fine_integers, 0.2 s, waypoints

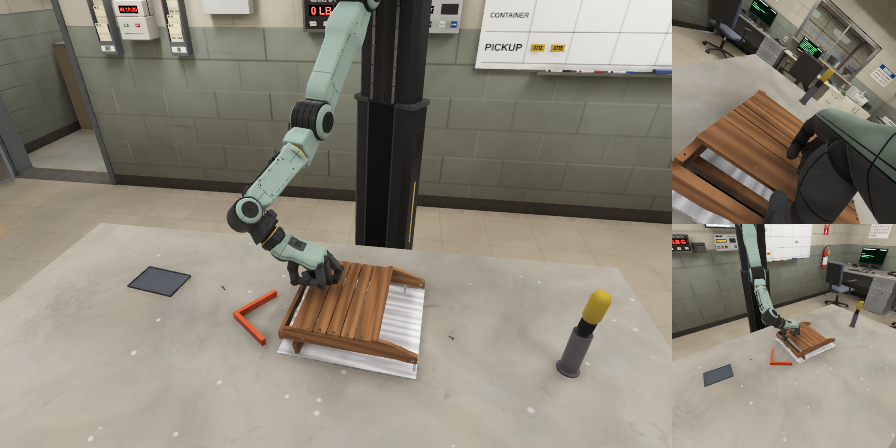R 566 258 82, -10 17 -98, -44 88 19, 30, tips 22 22 129, 22 90 131, 8 52 89, -14 49 79. Base. Camera 1147 823 768, -64 -56 -53, -65 76 -1
56579,25796,8207,7048,-29893,-2868,2962,2167,2241,12912,2227,9030,13067,779,5195,8927,-1353,4852,7916,0,0,0

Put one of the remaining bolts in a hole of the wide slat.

56580,25922,8246,7000,-29902,-3337,2982,2165,2256,12920,2231,8963,13067,781,5233,8874,-1354,4852,7964,2,0,3
